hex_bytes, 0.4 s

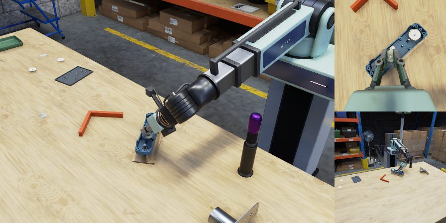R -61 680 848, -45 75 50, 76 2 65, 15. Base. Camera 753, 0 58 81, 100 0 0

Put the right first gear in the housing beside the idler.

7FC8048187F97497F6E76800800800
